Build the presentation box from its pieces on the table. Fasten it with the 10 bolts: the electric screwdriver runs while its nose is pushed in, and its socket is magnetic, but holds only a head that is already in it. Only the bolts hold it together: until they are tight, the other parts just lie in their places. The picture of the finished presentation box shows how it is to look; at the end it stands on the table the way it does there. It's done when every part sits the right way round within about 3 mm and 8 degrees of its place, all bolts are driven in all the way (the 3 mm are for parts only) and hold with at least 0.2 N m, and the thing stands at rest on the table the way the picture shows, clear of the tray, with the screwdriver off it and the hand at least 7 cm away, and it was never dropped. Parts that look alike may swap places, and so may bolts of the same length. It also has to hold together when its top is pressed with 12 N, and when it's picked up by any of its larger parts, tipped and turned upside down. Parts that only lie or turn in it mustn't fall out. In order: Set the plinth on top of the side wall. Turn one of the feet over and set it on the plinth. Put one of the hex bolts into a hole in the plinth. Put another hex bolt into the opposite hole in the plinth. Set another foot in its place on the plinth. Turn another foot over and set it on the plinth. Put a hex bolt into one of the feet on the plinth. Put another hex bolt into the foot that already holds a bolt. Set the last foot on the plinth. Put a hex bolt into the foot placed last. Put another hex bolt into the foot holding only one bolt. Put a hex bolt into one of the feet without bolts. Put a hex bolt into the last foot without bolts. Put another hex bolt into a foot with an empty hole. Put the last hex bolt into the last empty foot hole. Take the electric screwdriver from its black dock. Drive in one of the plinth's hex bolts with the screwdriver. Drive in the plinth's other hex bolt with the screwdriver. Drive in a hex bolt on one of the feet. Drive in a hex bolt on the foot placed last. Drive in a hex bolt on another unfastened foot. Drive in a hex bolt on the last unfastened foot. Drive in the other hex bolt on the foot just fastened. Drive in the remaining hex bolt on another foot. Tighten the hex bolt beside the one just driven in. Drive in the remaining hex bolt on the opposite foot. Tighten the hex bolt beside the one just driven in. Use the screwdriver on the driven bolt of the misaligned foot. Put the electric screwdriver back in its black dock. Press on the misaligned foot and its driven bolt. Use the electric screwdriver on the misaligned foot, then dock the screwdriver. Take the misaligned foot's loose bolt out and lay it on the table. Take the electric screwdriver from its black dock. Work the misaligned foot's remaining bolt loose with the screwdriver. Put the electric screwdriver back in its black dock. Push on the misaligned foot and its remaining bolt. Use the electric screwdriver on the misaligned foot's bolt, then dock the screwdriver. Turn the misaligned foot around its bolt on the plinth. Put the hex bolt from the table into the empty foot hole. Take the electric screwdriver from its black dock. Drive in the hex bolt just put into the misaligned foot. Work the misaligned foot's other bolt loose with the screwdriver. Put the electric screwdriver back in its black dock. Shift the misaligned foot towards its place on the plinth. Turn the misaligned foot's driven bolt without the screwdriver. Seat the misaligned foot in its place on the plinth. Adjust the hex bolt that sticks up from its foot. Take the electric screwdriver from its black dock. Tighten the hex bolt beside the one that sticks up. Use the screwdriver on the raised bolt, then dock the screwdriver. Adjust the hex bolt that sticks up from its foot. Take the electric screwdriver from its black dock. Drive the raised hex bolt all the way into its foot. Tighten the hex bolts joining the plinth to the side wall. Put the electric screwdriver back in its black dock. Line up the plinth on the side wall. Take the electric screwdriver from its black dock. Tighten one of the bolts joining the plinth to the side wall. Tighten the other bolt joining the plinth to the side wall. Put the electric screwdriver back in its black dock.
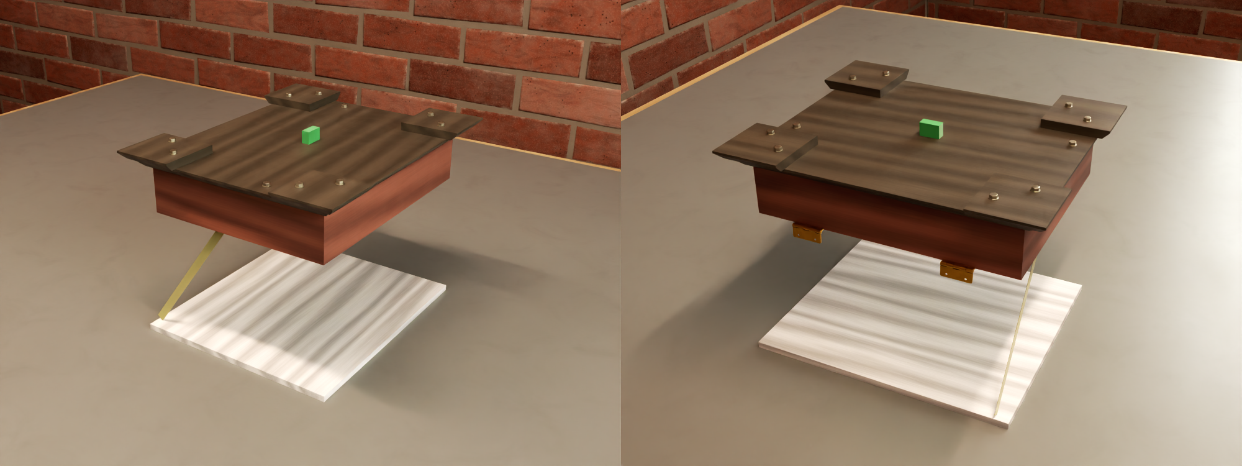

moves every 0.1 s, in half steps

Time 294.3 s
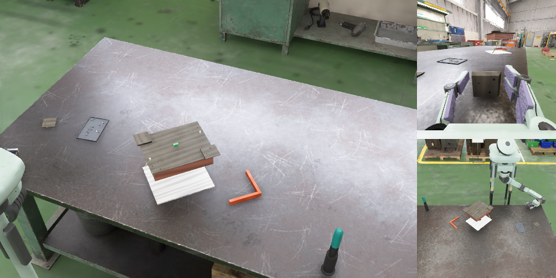C544 R293845587600502508508500400070e259838496

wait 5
R500500500500500502500
R502500502499500508500
R502500502497500519500
R504500499498500533500e472458491
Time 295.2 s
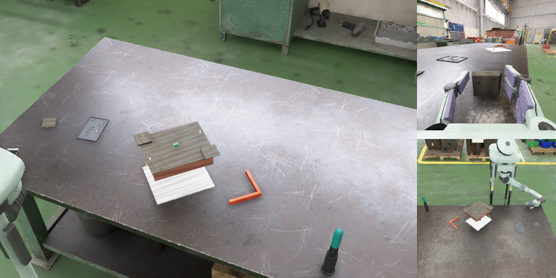C544 R293845587600506508508500400070e258836496

R504502499496500545500
R506500499495500556500
R506502501495500564500
R506502501495500566500
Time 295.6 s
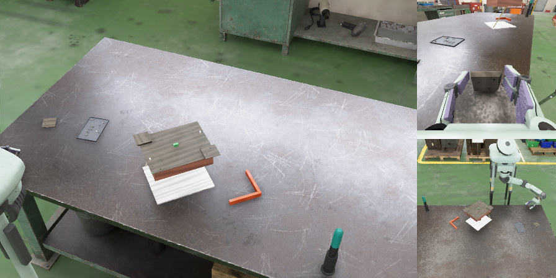C544 R294845587589544507508500400070e251822494

R504500501495500566500
R504500501493498566500
R504500499493498566500
R504498499495500568500
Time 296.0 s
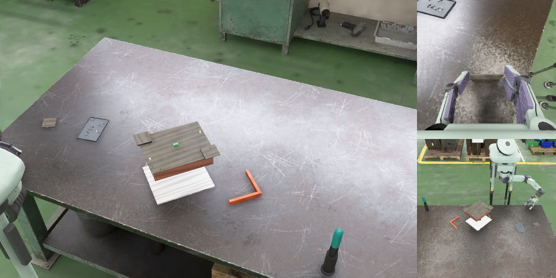C544 R295846587564577505508500400070e246803495

R504498499495500566500
R504500501493500566500
R504500501493500566500
R504498501495500566500
